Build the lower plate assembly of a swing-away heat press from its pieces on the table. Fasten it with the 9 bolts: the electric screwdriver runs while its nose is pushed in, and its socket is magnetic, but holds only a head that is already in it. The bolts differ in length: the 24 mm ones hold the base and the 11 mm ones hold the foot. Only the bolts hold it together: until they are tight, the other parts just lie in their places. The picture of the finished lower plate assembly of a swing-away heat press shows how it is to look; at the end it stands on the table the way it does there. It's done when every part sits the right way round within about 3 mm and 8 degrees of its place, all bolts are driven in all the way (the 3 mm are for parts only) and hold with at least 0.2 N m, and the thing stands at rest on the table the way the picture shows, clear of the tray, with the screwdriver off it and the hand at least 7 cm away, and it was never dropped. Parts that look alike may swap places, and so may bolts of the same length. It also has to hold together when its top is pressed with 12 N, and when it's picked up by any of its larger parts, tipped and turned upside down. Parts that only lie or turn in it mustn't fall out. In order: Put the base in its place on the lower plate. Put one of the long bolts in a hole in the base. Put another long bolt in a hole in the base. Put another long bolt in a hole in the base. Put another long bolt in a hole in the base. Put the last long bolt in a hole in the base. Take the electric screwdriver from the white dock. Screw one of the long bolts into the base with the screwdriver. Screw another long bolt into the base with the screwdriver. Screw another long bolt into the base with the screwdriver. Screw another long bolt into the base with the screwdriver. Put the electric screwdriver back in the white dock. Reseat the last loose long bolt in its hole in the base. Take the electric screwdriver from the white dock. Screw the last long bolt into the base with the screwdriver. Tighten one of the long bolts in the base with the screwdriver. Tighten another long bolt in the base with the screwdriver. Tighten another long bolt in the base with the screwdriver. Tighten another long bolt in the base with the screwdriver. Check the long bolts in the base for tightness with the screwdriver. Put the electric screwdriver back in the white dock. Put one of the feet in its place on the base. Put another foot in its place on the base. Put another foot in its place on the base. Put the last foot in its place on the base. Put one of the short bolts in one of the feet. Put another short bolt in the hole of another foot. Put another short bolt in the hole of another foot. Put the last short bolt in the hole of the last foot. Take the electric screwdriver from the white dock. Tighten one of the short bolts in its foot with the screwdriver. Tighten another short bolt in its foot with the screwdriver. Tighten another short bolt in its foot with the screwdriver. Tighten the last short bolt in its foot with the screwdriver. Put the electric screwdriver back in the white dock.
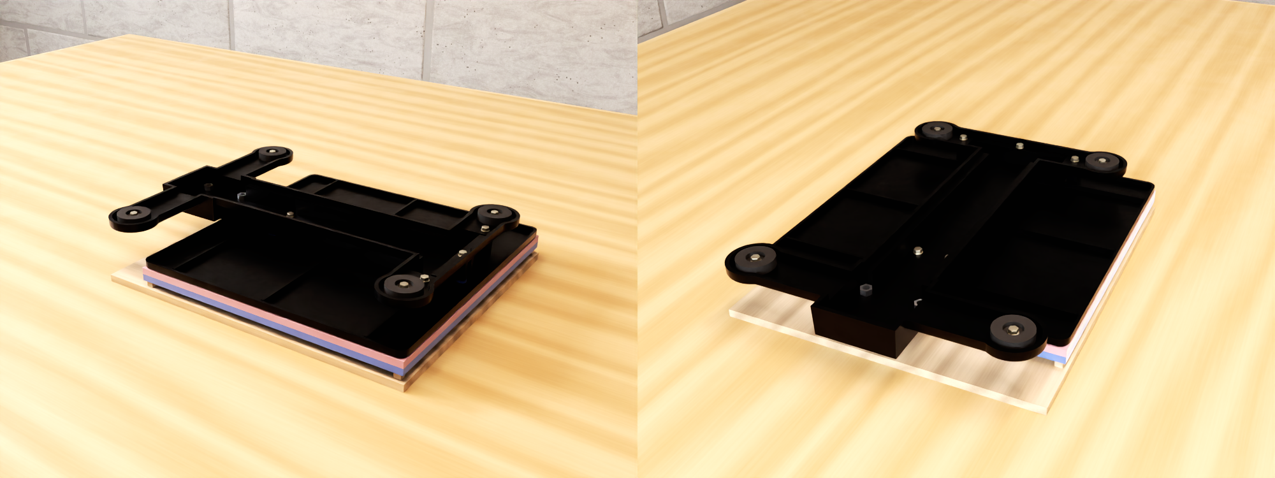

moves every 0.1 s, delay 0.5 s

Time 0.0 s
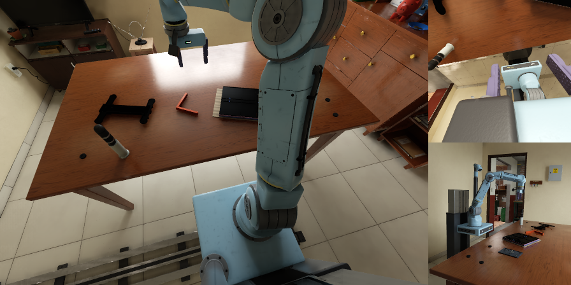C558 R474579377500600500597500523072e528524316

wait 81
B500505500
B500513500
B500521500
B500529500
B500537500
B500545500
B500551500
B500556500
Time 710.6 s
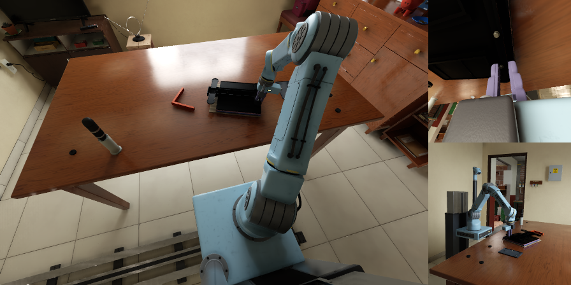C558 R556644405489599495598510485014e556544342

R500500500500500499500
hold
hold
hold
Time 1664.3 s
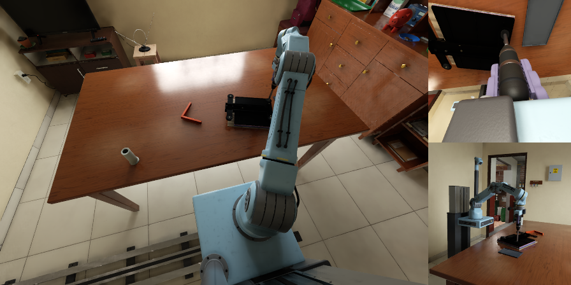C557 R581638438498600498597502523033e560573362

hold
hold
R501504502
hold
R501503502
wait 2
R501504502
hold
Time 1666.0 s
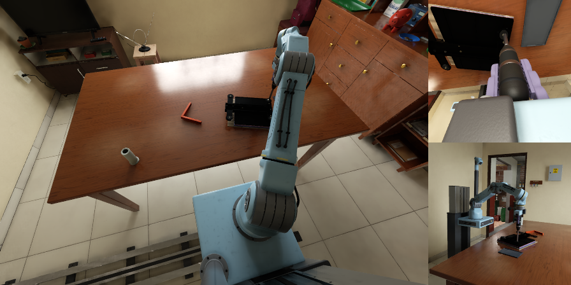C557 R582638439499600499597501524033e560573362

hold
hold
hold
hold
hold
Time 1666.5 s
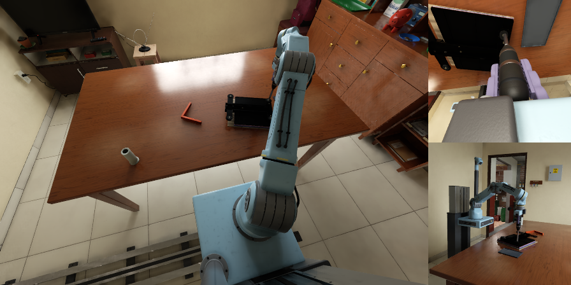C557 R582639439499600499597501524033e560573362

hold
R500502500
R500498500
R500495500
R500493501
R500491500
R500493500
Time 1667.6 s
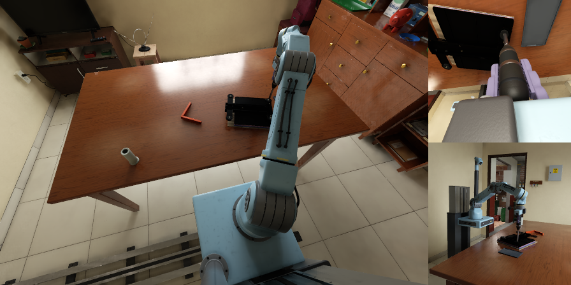C558 R582636439499600499597502524033e560572361

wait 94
R499499498501500500500
R497499496
R497500496502500499500
R497503498
hold
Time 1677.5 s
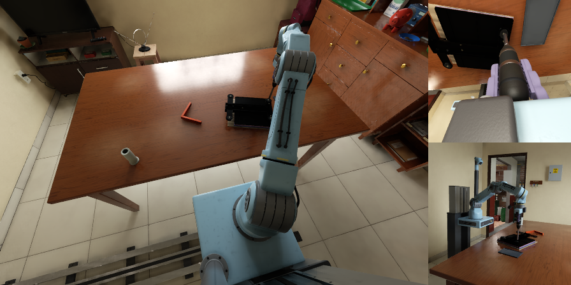C558 R582635439499600499597502524033e560572361

R500501500
R500500500
hold
hold
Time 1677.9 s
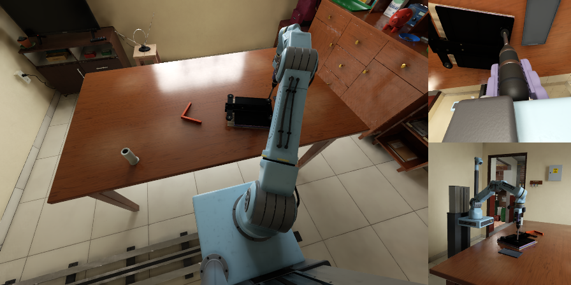C558 R581636437499600501597501524033e559569360

hold
hold
hold
hold
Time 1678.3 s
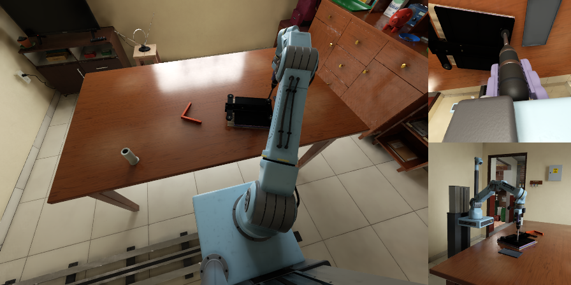C558 R580637437499600501597500524033e559569360

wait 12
R500500499
R500502499
R500503500
R500504500
R500504500
R500504499
hold
hold
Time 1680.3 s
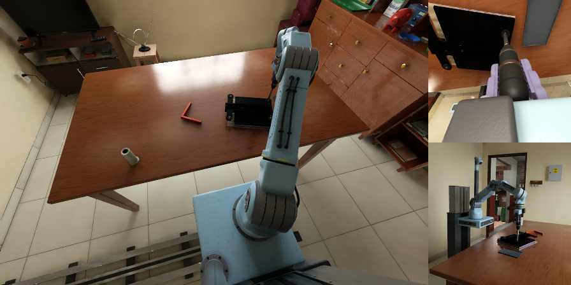C558 R580638437499600501597500524033e559569360

R500503500
hold
hold
R501503499
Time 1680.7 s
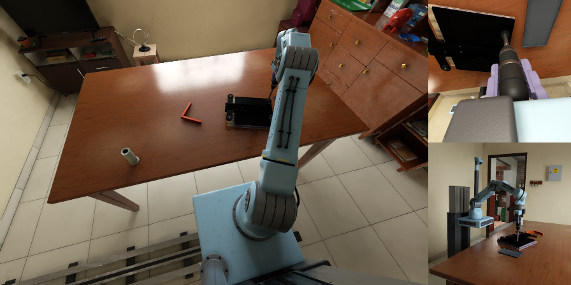C558 R581639437500600502597500524033e559569360

hold
hold
R500504500
hold
R500503500
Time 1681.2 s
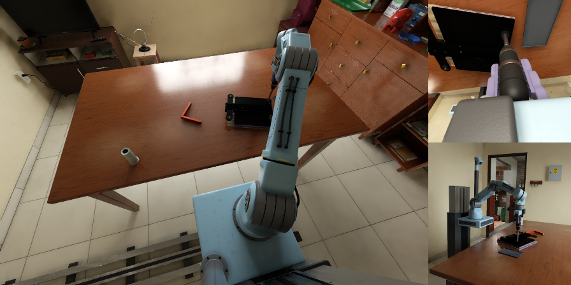C557 R581639438500600501597500524033e559569360

hold
hold
hold
hold
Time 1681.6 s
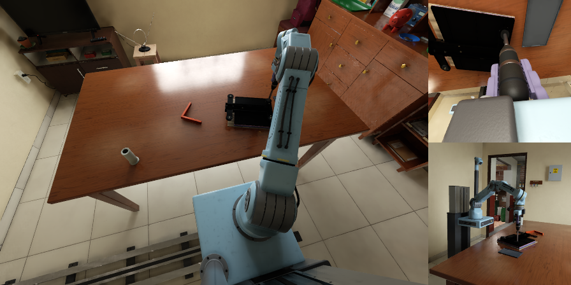C557 R581639437500600501597500524033e559569360

hold
hold
hold
hold
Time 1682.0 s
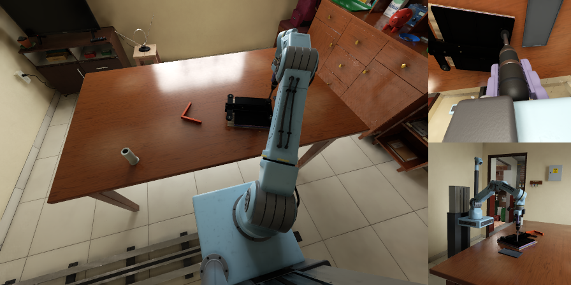C557 R581639437500600501597500524033e559569360

hold
R500504500
R500505500
hold
R500505500
hold
R500505500
hold
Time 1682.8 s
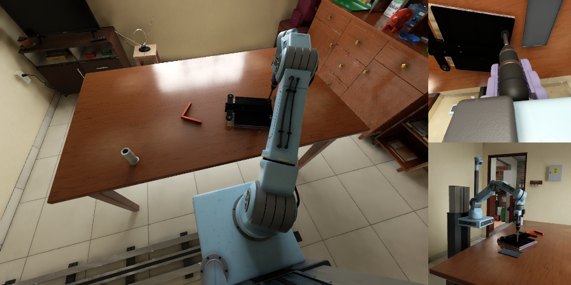C557 R581639437500600501597500524033e559569360

R500506500
hold
hold
hold
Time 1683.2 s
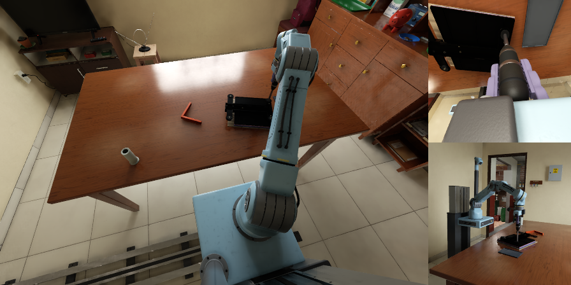C557 R581640437500600501597500524033e559569360

hold
R500506501
hold
hold
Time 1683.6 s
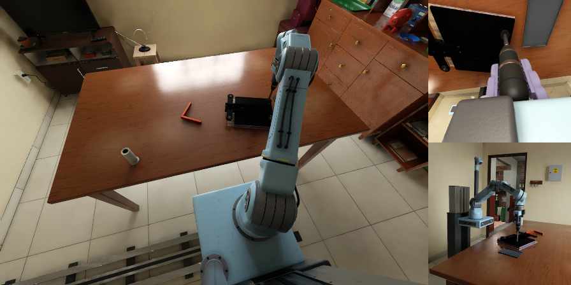C557 R581640437500600501597500524033e559569360

hold
hold
R500506500
hold
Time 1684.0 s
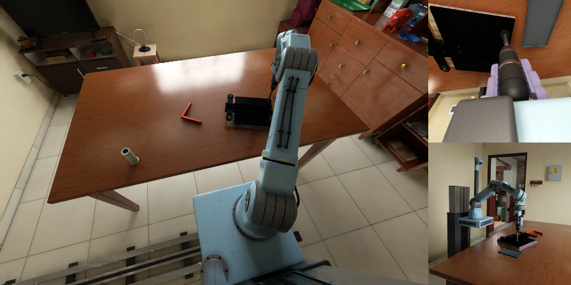C557 R581640437500600501597500524033e559570360

hold
hold
hold
R500506500
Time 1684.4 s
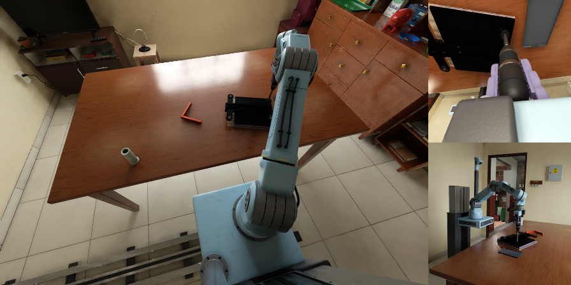C557 R581640437500600501597500524033e559570360

hold
hold
hold
hold
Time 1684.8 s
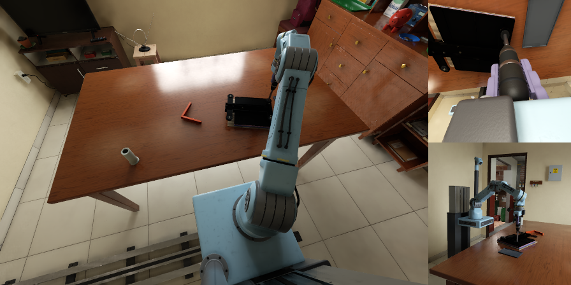C557 R581640437500600501597500524033e559569360

R500506500
hold
hold
hold
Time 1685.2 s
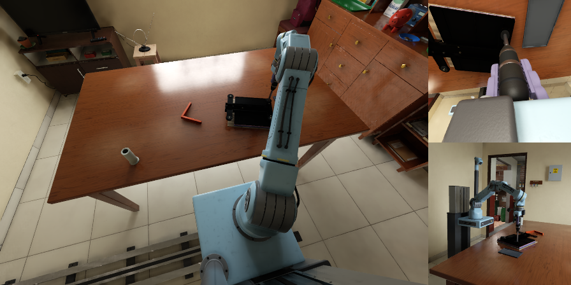C557 R581641437500600501597500524033e559569360

R500506501
hold
hold
hold
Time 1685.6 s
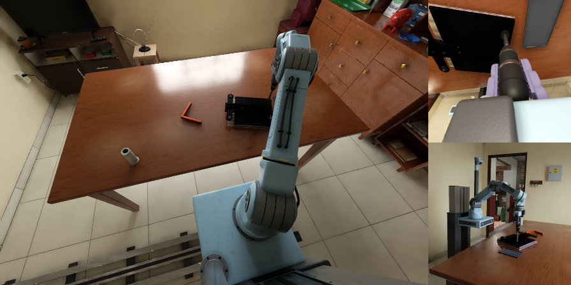C557 R581641437500600501597500524033e559569360

R500506500
hold
hold
hold
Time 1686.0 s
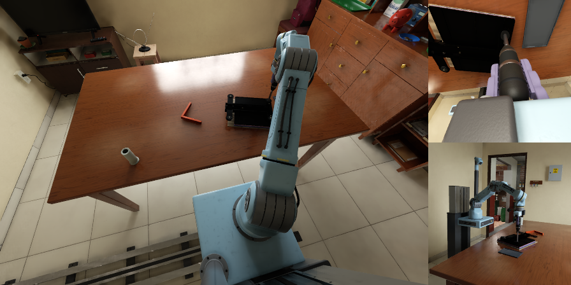C557 R581641437500600501597500524033e560570361

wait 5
R500502500
R500497501
R500492501
R500489498
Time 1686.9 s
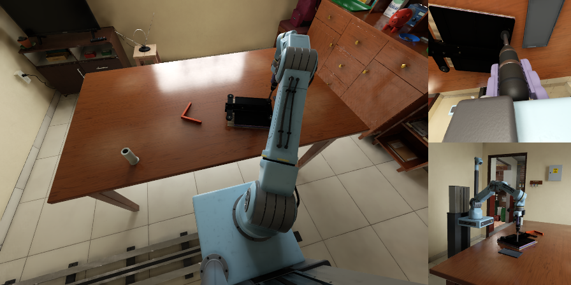C557 R581641437500600501597500524033e560570361

R499485486
R498488473
R496492462e493458475
R495494456
R495495453
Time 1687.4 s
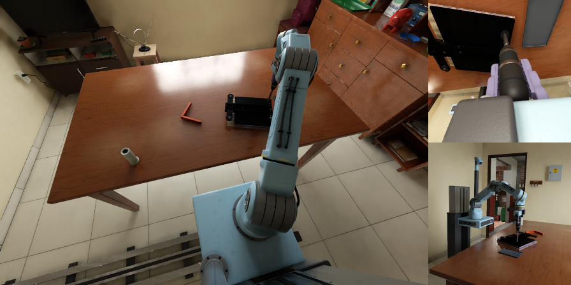C558 R581638437499600501597500524033e559569359

R497495454
R497495458
R497496464
R498499477
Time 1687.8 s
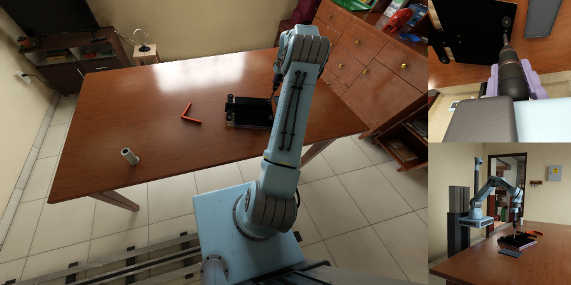C558 R579635424499600501597500524033e557552349

R499500488
R499500495
R500500497
hold
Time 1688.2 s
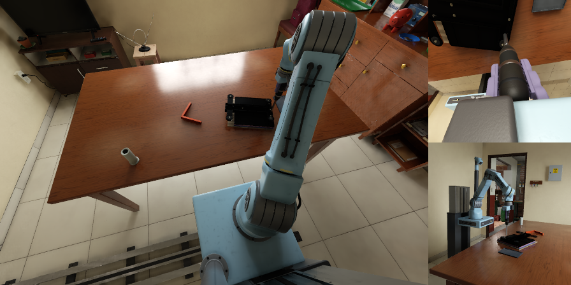C558 R578633404499600501597500523033e556539337

hold
hold
hold
hold
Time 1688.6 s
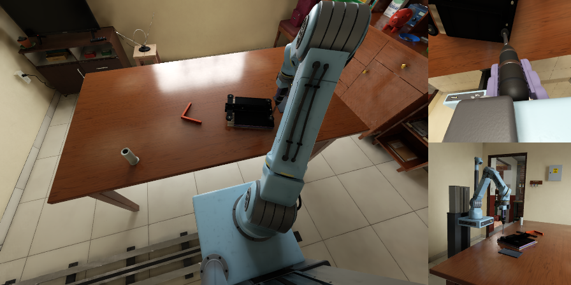C558 R577634401499600501597500524033e555537335

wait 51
R500500500
R499502500
R499505499
R500505499
R500505500
R500503500
hold
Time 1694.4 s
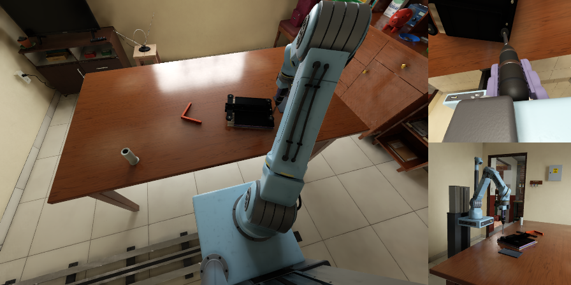C558 R577634400499600501597500524033e555538335

hold
R500499500
hold
hold
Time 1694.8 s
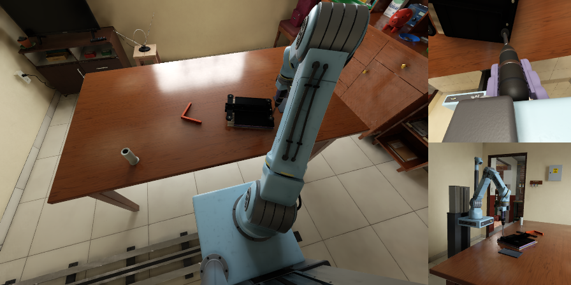C558 R577637400499600501597500524033e556538336

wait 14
R500500500
R500502500
R500503500
R500503500
R500503500
R500503500
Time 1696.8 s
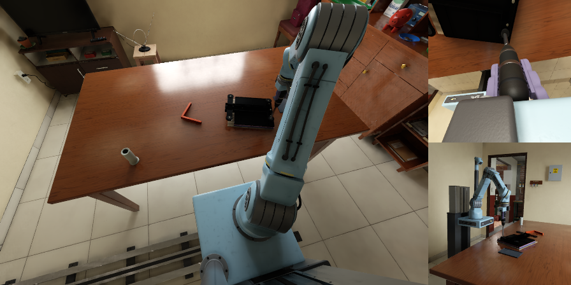C558 R577637400499600501597500524033e556539336

R500504500
hold
hold
hold
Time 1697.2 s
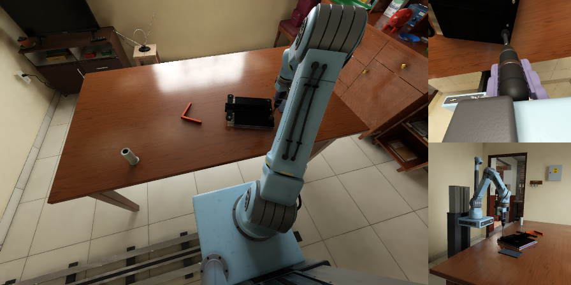C557 R577638400499600501597500524033e556539337

hold
hold
hold
R501503501
hold
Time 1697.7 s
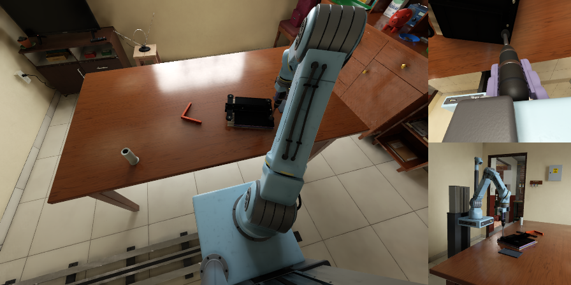C557 R577639400500600501597500524033e556539337

hold
hold
hold
hold
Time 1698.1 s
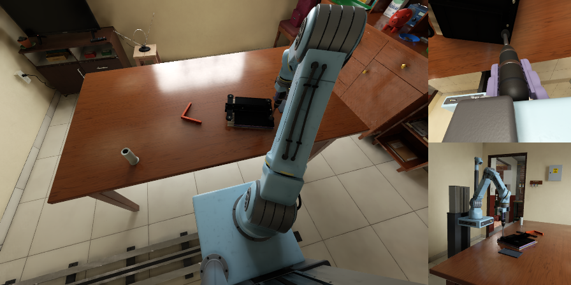C557 R577639400500600501597500524033e556539337

hold
hold
hold
hold
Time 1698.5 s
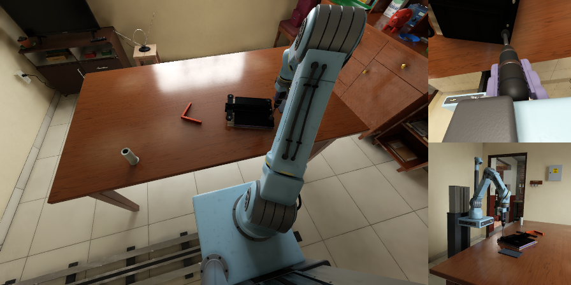C557 R577639401499600501597501524033e556539338

hold
hold
hold
R500504500
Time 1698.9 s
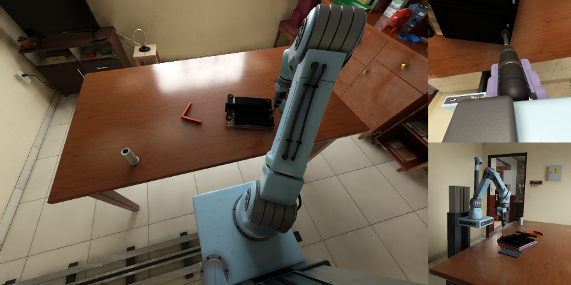C558 R577639401500600501597500524033e556539337

hold
R500504500
hold
R500504499
R499505499
hold
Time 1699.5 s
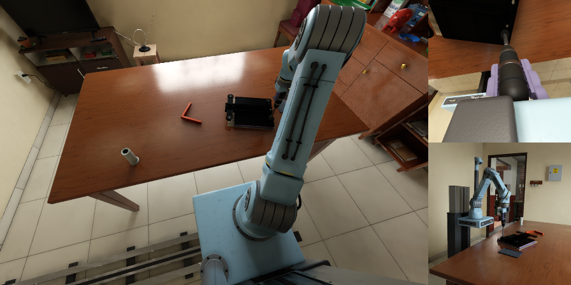C557 R577639401500600501597500524033e556540338

hold
R499504501
R499505501
hold
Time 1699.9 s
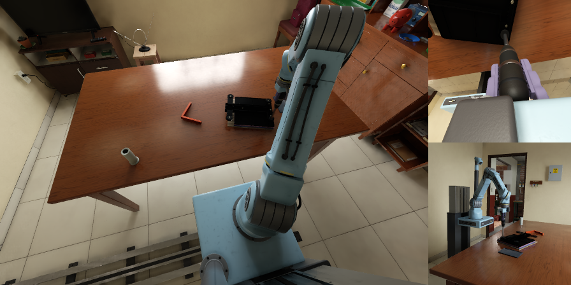C557 R577639400500600501597499523033e556540338

hold
hold
R499505500
hold
